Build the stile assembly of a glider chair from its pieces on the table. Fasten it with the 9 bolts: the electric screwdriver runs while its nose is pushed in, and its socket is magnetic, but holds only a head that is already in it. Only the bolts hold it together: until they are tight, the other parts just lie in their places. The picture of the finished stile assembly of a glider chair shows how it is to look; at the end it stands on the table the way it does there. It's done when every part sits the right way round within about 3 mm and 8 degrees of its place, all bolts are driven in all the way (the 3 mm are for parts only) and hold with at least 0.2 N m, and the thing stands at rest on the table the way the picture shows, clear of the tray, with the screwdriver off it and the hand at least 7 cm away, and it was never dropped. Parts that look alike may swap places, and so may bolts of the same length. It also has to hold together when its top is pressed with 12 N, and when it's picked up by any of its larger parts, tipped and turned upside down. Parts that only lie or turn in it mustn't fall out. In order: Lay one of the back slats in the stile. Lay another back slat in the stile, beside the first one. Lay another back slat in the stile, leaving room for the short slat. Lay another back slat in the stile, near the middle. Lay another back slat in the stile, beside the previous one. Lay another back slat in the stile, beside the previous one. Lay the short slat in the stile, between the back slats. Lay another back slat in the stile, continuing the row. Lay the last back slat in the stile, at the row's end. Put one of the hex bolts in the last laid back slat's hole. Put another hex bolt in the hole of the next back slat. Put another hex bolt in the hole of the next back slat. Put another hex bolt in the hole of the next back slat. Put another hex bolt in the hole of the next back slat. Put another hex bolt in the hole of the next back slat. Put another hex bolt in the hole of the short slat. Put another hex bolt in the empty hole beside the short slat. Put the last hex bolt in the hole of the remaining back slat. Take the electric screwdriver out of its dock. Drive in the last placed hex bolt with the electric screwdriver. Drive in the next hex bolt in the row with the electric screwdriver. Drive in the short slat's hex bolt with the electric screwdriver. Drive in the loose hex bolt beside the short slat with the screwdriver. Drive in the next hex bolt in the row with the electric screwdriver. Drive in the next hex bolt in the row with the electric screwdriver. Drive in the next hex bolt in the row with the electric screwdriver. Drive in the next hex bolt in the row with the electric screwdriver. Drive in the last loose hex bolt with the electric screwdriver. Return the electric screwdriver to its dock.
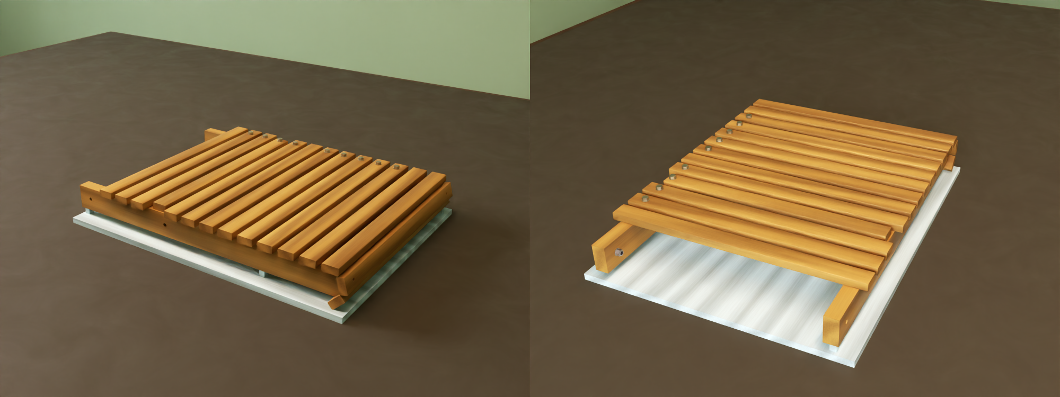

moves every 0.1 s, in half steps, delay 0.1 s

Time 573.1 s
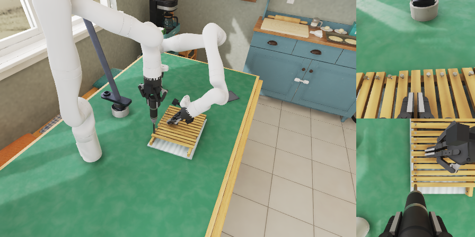C542 R480663444500600500594500466035e415550412 L498710465431570517533510594004e549608515

hold
R503498503
hold
R500498500
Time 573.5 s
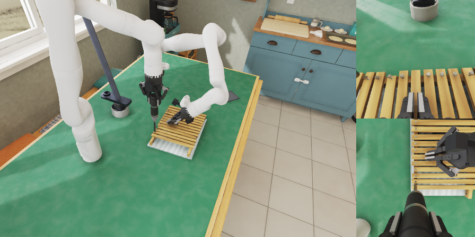C542 R481662447500600500594500467035e417550412 L498710465431570517533510594004e549608515

hold
hold
hold
hold
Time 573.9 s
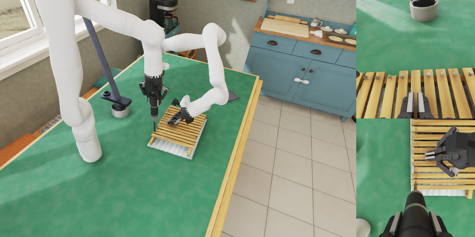C542 R481662447500600500594500467035e417550412 L498710465431570517533510594004e549608515

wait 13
R501498502
R503500509
R505502513
R504502511
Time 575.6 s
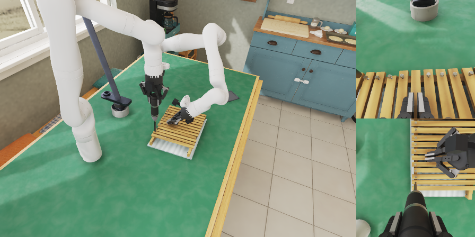C542 R481663448500600500594500467035e418550412 L498710465431570517533510594004e549608515

R502502506
R501502504
R501504502
R500504500
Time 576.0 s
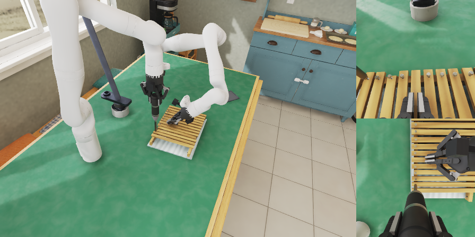C542 R482664449500600500594500467035e420550412 L498710465431570517533510594004e549608515

R500504500
R500502500
R499500498
hold
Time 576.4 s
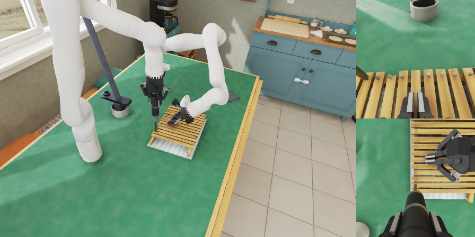C542 R482665449500600500594500467035e421550412 L498710465431570517533510594004e549608515

hold
hold
hold
hold
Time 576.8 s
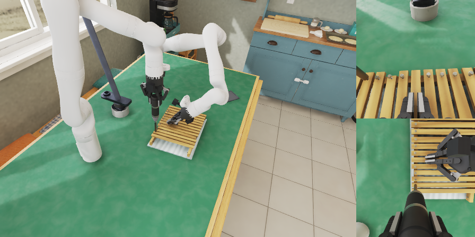C542 R481665449500600500594500467035e420550412 L498710465431570517533510594004e549608515

R500498500498500501500
hold
hold
hold
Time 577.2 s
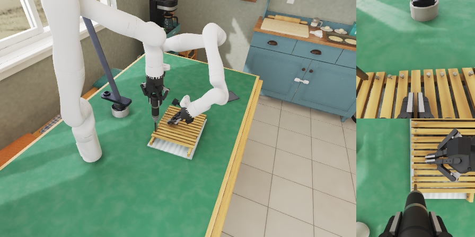C542 R482665449500600500594500467035e421550412 L498710465431570517533510594004e549608515

hold
hold
R500502500
R500506500
R500508500
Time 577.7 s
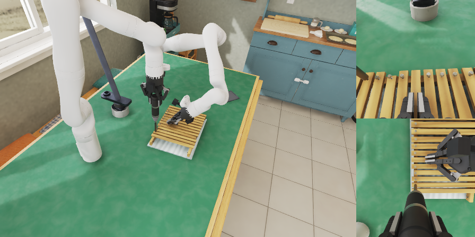C542 R482665449500600500594500467035e421550412 L498710465431570517533510594004e549608515

R497508499
R497508499
hold
R499508498
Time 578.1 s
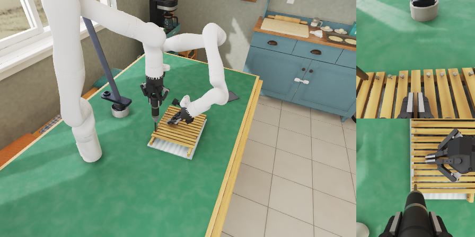C542 R481665449500600499594500467035e421550412 L498710465431570517533510594004e549608515

hold
R499508498
hold
R500508500
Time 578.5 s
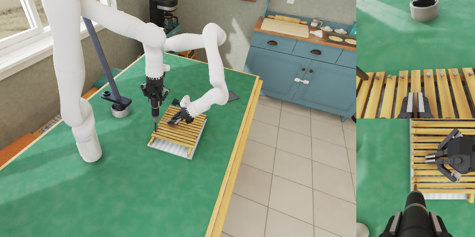C542 R481666449500600500594500467035e421550412 L498710465431570517533510594004e549608515

hold
R499508498
R499510498
hold
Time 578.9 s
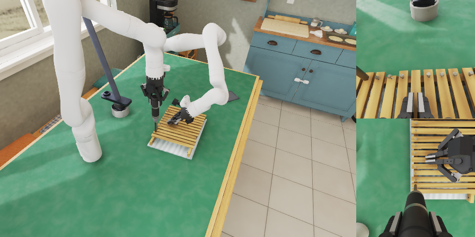C542 R482666449500600499594500467035e422551412 L498710465431570517533510594004e549608515

hold
hold
hold
R497510499
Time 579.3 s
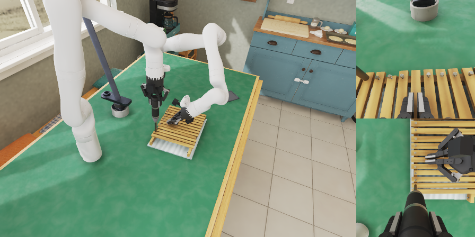C542 R482666449500600499594500467035e422551412 L498710465431570517533510594004e549608515

hold
hold
R499510498
hold
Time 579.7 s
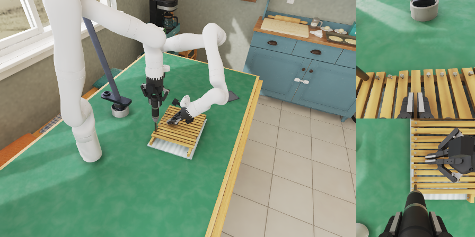C542 R482666449500600499594500467035e422551412 L498710465431570517533510594004e549608515

hold
hold
hold
hold
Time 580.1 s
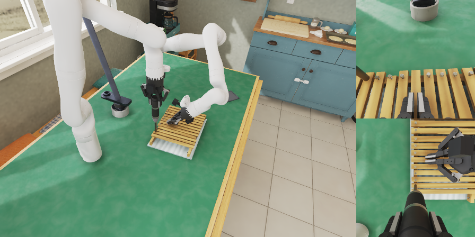C542 R482666449500600499594500467035e422551412 L498710465431570517533510594004e549608515

R499510498
hold
hold
hold
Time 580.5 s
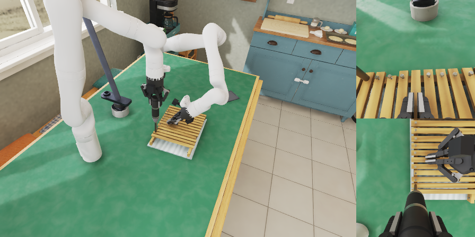C542 R482667449500600499594500467035e422551412 L498710465431570517533510594004e549608515

hold
hold
R497510499
hold
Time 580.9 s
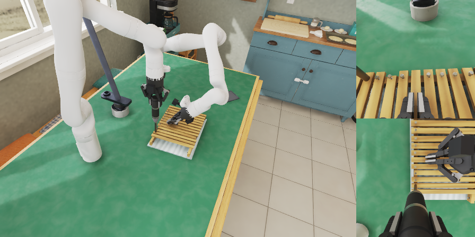C542 R482667449500600499594500467035e422551412 L498710465431570517533510594004e549608515

hold
hold
hold
hold
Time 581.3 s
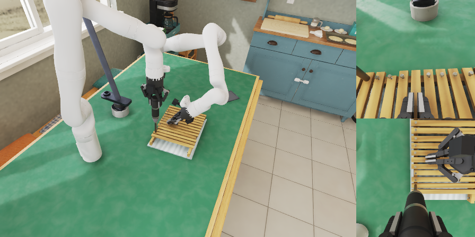C542 R482667449500600499594500467035e422551412 L498710465431570517533510594004e549608515

hold
hold
hold
hold
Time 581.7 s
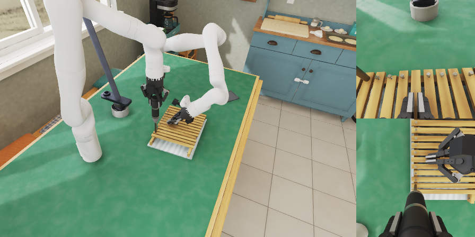C542 R482667449500600499595500468035e422551412 L498710465431570517533510594004e549608515

hold
hold
hold
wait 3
Re496500512
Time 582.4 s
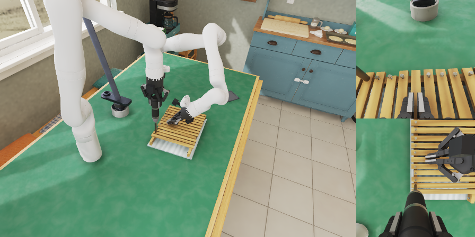C542 R482667449500600499594500467035e422551412 L498710465431570517533510594004e549608515

hold
hold
hold
hold
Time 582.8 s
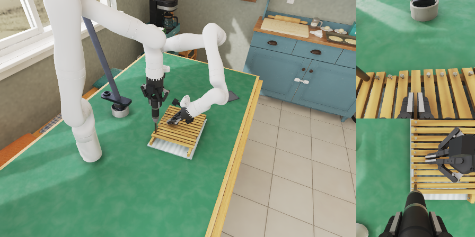C542 R482667449500600499594500467035e421550414 L498710465431570517533510594004e549608515

R499504498
R499492498
R498480501
R498472505
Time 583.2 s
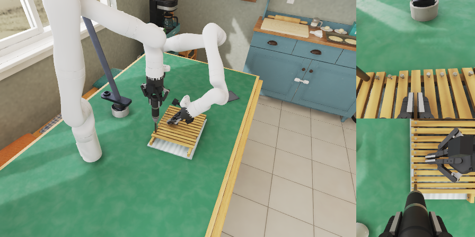C542 R482666449500600499594500467035e421550414 L498710465431570517533510594004e549608515

R500468511
R501478519
R497492522
R497496516
